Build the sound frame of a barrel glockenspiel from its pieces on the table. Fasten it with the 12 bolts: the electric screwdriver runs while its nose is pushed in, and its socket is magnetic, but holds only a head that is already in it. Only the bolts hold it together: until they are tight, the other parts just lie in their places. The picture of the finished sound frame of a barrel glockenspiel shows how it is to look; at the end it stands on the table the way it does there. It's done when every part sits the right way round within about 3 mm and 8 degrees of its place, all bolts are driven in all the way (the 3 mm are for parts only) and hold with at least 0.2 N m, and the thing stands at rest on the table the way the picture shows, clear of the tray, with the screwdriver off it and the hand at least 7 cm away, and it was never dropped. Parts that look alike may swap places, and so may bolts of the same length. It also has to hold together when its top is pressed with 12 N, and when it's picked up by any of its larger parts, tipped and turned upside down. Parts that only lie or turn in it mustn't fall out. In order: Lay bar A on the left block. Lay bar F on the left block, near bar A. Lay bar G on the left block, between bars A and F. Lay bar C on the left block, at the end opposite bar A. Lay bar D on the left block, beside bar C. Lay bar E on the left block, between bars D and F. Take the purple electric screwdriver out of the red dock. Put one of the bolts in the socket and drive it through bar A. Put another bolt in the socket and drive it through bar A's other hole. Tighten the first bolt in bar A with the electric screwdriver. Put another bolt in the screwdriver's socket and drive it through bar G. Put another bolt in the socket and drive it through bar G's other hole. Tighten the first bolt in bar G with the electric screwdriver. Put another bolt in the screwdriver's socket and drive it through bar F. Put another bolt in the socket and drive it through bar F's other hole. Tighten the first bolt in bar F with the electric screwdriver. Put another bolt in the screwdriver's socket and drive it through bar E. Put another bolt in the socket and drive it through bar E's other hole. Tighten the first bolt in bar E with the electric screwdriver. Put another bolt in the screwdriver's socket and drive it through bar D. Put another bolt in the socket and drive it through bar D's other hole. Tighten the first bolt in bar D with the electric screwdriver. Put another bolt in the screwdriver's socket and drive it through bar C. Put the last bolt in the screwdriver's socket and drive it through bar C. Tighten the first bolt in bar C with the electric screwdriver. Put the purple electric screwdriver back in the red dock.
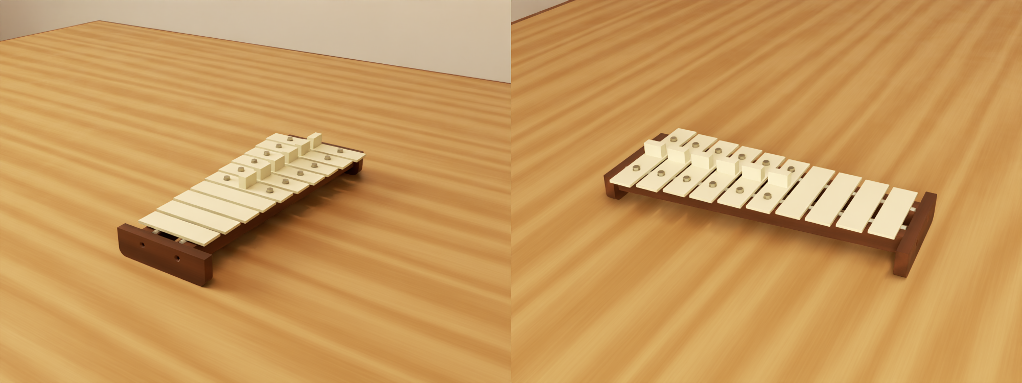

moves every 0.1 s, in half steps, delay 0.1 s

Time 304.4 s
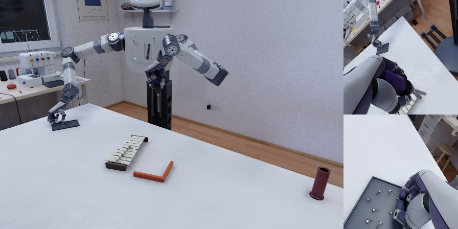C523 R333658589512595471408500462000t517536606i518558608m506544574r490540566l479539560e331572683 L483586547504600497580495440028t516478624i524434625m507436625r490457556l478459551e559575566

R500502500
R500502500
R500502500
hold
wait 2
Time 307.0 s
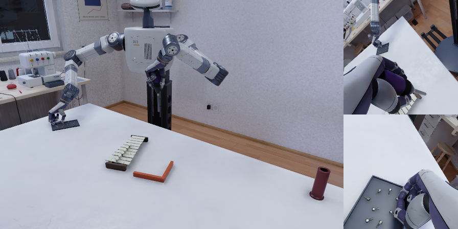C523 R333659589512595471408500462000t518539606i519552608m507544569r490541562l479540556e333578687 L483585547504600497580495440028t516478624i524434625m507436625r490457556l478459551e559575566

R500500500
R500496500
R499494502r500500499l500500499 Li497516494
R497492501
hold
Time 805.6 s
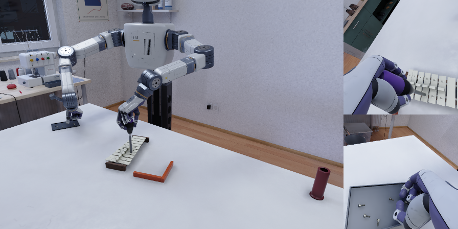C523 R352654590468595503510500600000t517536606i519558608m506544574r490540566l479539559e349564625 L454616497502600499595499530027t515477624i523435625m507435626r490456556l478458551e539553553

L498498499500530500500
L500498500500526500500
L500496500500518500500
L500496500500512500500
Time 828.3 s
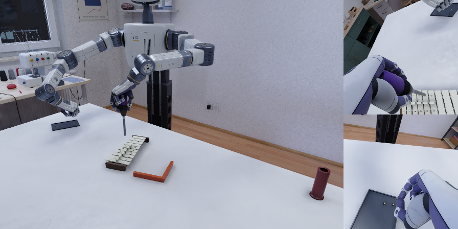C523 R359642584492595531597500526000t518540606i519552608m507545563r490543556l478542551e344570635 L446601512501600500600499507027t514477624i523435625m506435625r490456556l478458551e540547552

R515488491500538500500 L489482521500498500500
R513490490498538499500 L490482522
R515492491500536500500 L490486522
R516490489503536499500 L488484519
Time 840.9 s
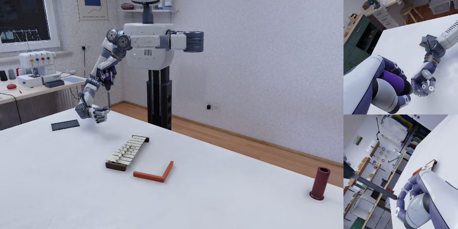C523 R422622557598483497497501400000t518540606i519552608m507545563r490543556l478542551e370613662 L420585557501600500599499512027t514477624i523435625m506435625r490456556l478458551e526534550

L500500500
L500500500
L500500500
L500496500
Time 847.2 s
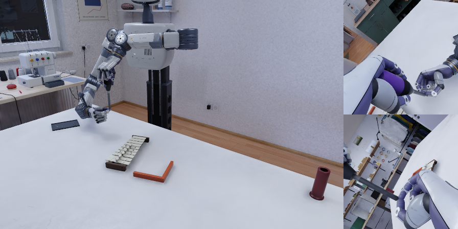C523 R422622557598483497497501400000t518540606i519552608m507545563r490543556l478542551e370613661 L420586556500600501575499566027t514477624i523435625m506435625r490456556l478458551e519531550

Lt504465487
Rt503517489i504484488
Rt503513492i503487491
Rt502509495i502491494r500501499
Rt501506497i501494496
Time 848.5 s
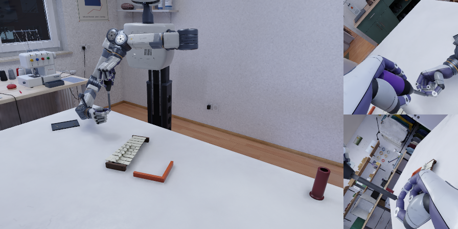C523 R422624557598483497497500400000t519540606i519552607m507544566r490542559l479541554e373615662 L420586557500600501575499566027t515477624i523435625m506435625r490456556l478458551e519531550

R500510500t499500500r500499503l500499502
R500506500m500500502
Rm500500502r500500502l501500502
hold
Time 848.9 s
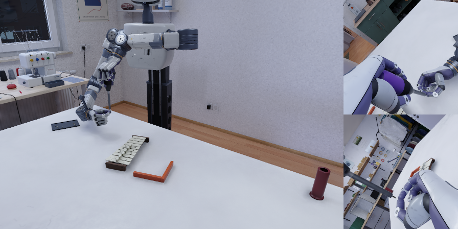C523 R422626557598483497497501400000t518540606i519552607m507544570r490541562l478539556e374615661 L420586556500600501575499566027t515477624i523435625m506435625r490456556l478458551e519531550

hold
Rm499500501
hold
hold
Rm500500501
Rr500500501
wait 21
Lt503465487
hold
hold
hold
R493500501t500502499i500498499 L501498498500498500500
R466498503499500506500t501508496i501493496m500500499r500500499l500500499 L505498485500494500500
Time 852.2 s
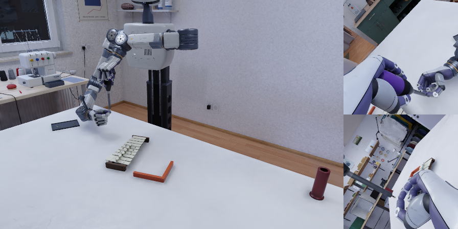C523 R422626557598483497497501400000t518540606i519552607m506543572r490541564l479540557e374615661 L420586556500600501575499566027t515477624i523435625m506435625r490456556l478458551e519531550

R444498504501500513500t502514491i503487491m500500497r500500497l500500498 L512498468500490500500
R452498505501500522500t503518488i504484489 L518504444500488500500
R473498508501500529500t502516490i503486491m500500497r500500497l500500498 L521510426500484500500e523504502
R478496506501500533500i503486490m500500497r500500497l500501498 L525516413500482500500
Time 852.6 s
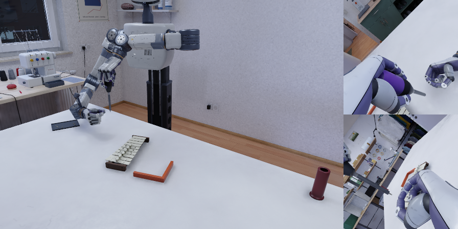C523 R413626558600495497497501400000t518541606i519550607m506543569r490541562l479540556e366611663 L423587548500600501570499572027t515477624i523435625m506435625r490456556l478458551e523532550

R473498508502500536500t503519487i504484488m500500497l500501498 L528518407500482500500
R466498509502500536500m500500497r500501497l500501498e444454513 L529524408500482500500
R465498511502500536500t502517489i503485490m500500497r500501497l500501498 L529528410500484500500i498516495
R462498512501500538500t502516489i503486490m500500497l500501498 L528530412498484499500
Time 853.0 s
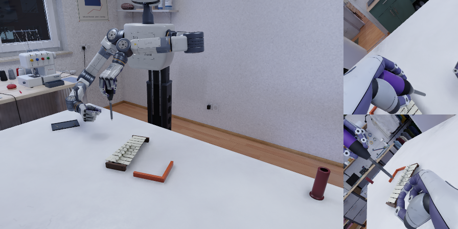C523 R407627559598521497497501400000t518542606i519550607m506543566r490541558l479541553e354602666 L429592528500600502559498581027t515477624i523435625m506435625r490456556l478458551e528536550

R461502514501500538500 L530530413498482499500e506514501
R458502512501500538500t501511492i502491493m500500502r500499502l501499501 L530532411500482500500t502465486
R458504512502496536500t500503497i500499498m500500504r500499506l501498505 L528532412499484502500
R458504510501488533500t500497499i499505500m500500509r500499505l500498504 L521536422497484501500
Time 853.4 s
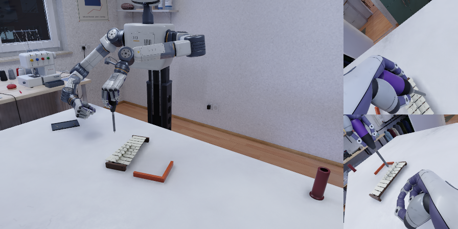C523 R398628562588547497496500400000t518541607i519551608m507543565r490541558l479541552e345593668 L436599509500600502549498587027t514477624i524435625m506435625r490456556l478458551e528540550

R464504508499478528500t500496500i499506501l500499506 L517534437498484499500
R468502508498472523500i499505501r500500502 L511532455500488500500e486512498
R471502507497470521500m500500502r500500502l500499503e494480469 L509526469499490502500
R471502507497470521500m500500502r500500502 L507518484497492501500e494510499
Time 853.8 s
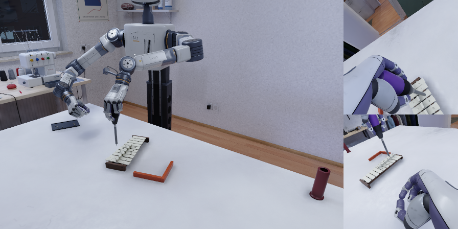C523 R390630564577563510513500401000t518538606i518556608m507543572r490540563l479539559e342589663 L439608496500600502540498592027t514477624i524435625m506435625r490456556l478458551e525543549

R473500508496468520500t500499500r500500502l500500501 L503512493
R477508507496468520500r500500502 L502512501t503465486
R474504504494468519500 L499500497
R473506506493466516500 L500500500
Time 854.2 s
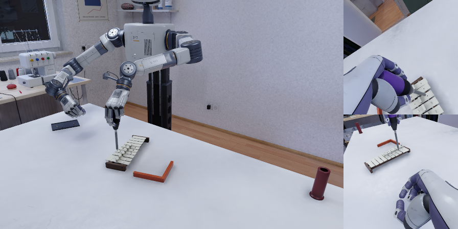C523 R383631566562574524535501406000t518537606i518557608m507543574r490540565l479539560e342585656 L440610494500600501537499593027t514477624i524435625m506435625r490456556l478458551e524545550

R476506509491466516500
R478504510491468516500
R479504508492468514500
R478506506490466513500
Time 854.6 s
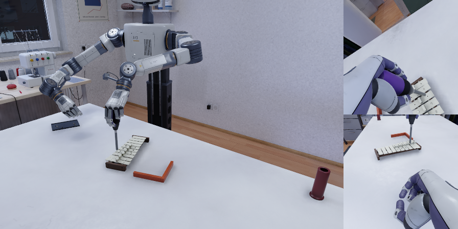C523 R377633568546583532557500418000t518537606i518557608m507543574r490540566l479539560e343583650 L440611494500600501537499593027t514477624i524435625m506435625r490456556l478458551e525545550

R478506506490466513500t500499500i500501500
R477506507491466511500
R477506507490466509500
R477506507490466509500
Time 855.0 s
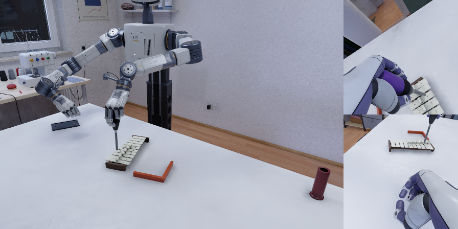C523 R372634569530588536576500435000t518536606i518558608m507543574r490540566l479539560e344582645 L440611494500600501537499593027t514477624i524435625m506435625r490456556l478458551e525545550

R479506508490466509500t500499500
R479506508488466508500
R477506507489466506500
R477508507489464504500 Li497516494
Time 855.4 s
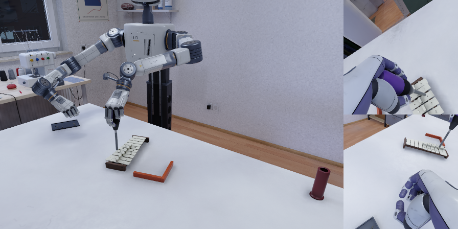C523 R366636571516593533590500456000t518536606i518558608m507543574r490540566l479539560e346580641 L440611494500600501537499593027t514477624i524435625m506435625r490456556l478458551e525545550

R479508508492464503500i500501500e506486476
R476510509495464502500 Lt504465486
R477510507497464501500
R480510506499464502500
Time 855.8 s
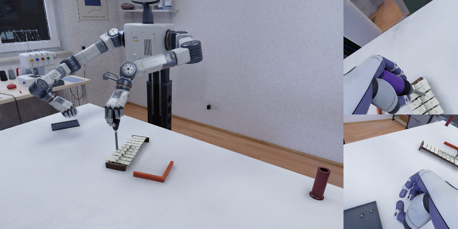C523 R361638572506595531598500482000t518536606i518559608m507543574r490540566l479539560e348578635 L440611494500600501537499593027t515477624i523435625m506435625r490456556l478458551e525545550

R480510506499462502500t500499500
R479510508502462501500
R480508506502462501500
R480510506500462500500
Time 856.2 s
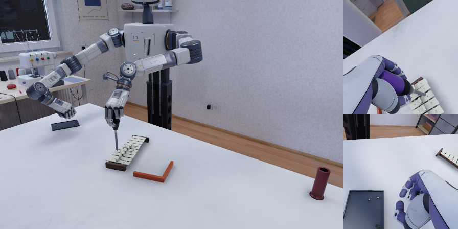C523 R356640574497595532600500510001t517535606i518559608m507543574r490540566l479539560e353576626 L440611494500600501537499593027t515477624i523435625m506435625r490456556l478458551e524545550

R482508507500464500500i500501499
R482510507500464500500
R482510507499462502500i500501500
R482512507500462500500
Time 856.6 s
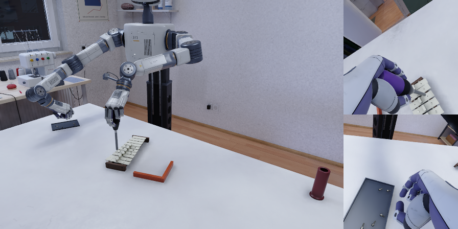C523 R351642575489595529593500536002t517535606i519559607m507543574r490540566l479539560e357575621 L440611494500600501537499593027t515477624i523435625m506435625r490456556l478458551e524545550

R483514508500464500500
R484514506502464501500
R484514506501462503500 Lt503465486
R485514504499462502500
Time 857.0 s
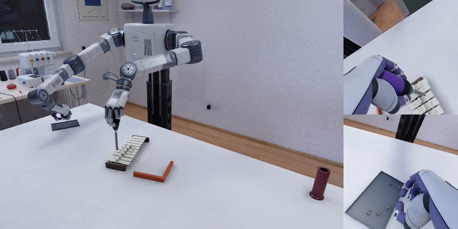C523 R347645576481595526579500561002t517535606i519560608m507543574r490540566l479539560e361575618 L440611494500600501537499593027t515477624i523435625m506435625r490456556l478458551e525545550

R484516506500464500500
R487518505500462500500
R491518505500464500500
R493516506500468500500
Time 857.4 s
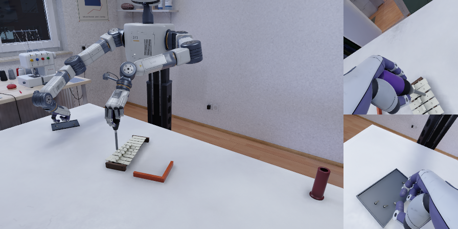C523 R344649577474595519559500580002t517535606i519560608m507543574r490540566l479539560e361576618 L440611494500600501537499593027t515477624i523435625m506435625r490456556l478458551e525545550

R493514506500472500500e490498507
R494512504500478500500
R497510503500484500500
R499510502500492500500
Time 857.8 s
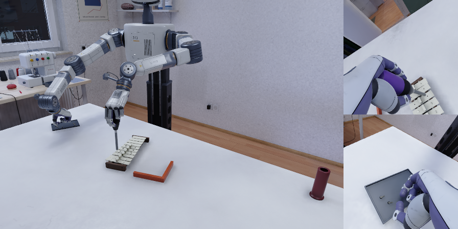C523 R342652577471595514543500590002t517535606i519560608m507543574r490540566l479539560e360576619 L440611494500600501537499593027t515477624i523435625m506435625r490456556l478458551e525545550

R497510501500496500500
R500508500
R500506500
hold
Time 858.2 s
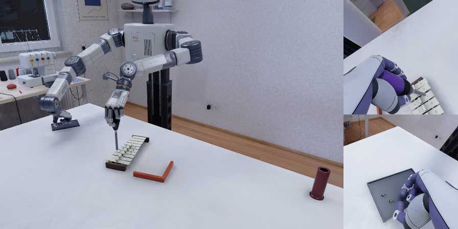C523 R342654578471595513540500592002t517535606i519560608m507543574r490540566l479539560e361577618 L440611494500600501537499593027t515477624i523435625m506435625r490456556l478458551e525545550

hold
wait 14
Lt502465487
hold
Li498516495
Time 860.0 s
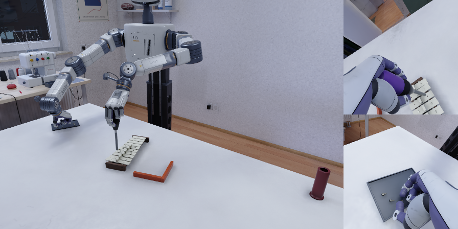C523 R342654578471595513540500592002t517535606i519560608m507543574r490540566l479539560e361577618 L440611494500600501537499593027t514477624i523435625m506435625r490456556l478458551e525545550

hold
hold
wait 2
L499502502
L500506504
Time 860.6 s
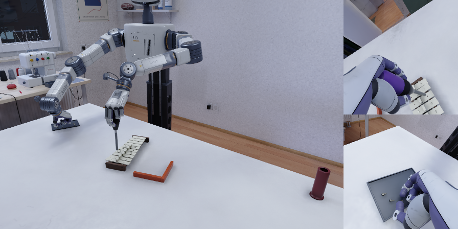C523 R342654578471595513540500592002t517535606i519560608m507543574r490540566l479539560e361577618 L440611494500600501537499593027t514477624i524435625m506435625r490456556l478458551e525545550

L500508504
L503508503
L501508503
L501508503
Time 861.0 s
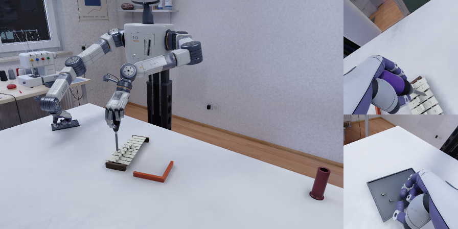C523 R342654578471595513540500592002t517535606i519560608m507543574r490540566l479539560e361577618 L440613495500600501537499593027t514477624i524435625m506435625r490456556l478458551e525547550

L499504502t503465486
L500502500
L500500500
L502500501
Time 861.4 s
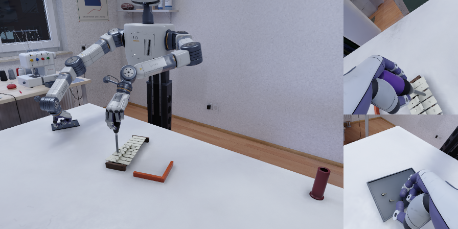C523 R342654578471595513540500592002t517535606i519560608m507543574r490540566l479539560e361577618 L440614495500600501537499593027t514477624i524435625m506435625r490456556l478458551e525547550

hold
hold
L500498500i497516494
hold
hold
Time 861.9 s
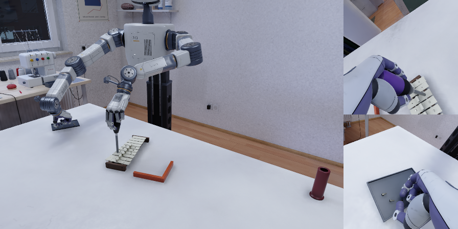C523 R342654578471595513540500592002t517535606i519560608m507543574r490540566l479539560e361577618 L440615495500600501537499593027t514477624i523435625m506435625r490456556l478458551e525548550

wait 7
L499498502
L497498501
L497500501
hold
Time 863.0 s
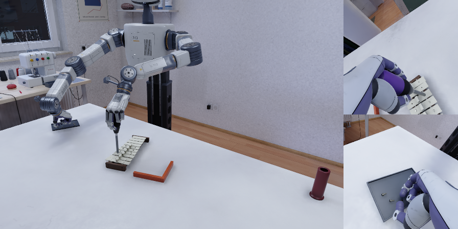C523 R342654578471595513540500592002t517535606i519560608m507543574r490540566l479539560e361577618 L440615495500600501537499593027t514477624i523435625m506435625r490456556l478458551e524548550

L500500500
L500500500i498516495
L500500500
L500500500
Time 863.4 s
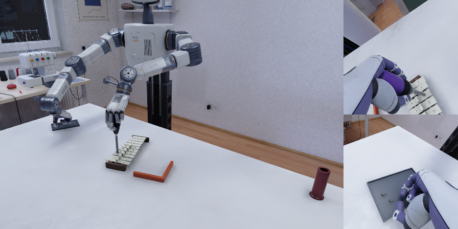C523 R342654578471595513540500592002t517535606i519560608m507543574r490540566l479539560e361577618 L440615495500600501537499593027t514477624i523435625m506435625r490456556l478458551e524548550

hold
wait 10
L497500501
L493500501
L493500501
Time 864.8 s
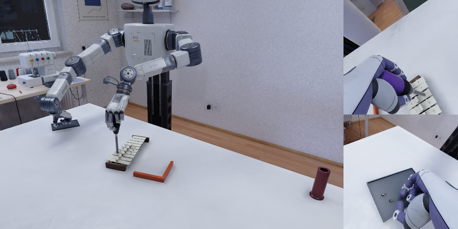C523 R342654578471595513540500592002t517535606i519560608m507543574r490540566l479539560e361577618 L440616495500600501537499593027t514477624i523435625m506435625r490456556l478458551e523548550

L493500501
hold
hold
L500500500
